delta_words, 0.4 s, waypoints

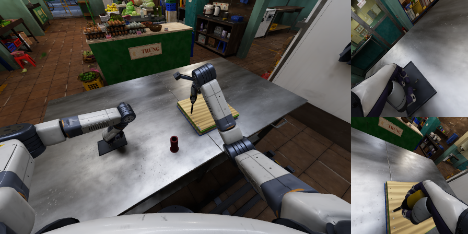R 99 412 514, -5 100 2, 17 -2 98, 27, tips 16 24 124, 23 65 125, 5 66 125, -10 43 56, -22 42 51. L -339 581 349, -4 100 -2, 94 4 34, 3, tips 18 -34 106, 18 -60 108, 7 -44 74, -10 -41 66, -22 -39 60. Base. Head 0 48. Camera 600, 0 74 67, 100 0 0

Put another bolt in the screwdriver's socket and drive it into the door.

R up 1 close 15t503529490i499487496m501488495r500500500l501499501 L left 15 down 9 away 8 ccw 8 tipleft 1 close 1t500500500i500500500m500500500r500500500l501500500 B500500500
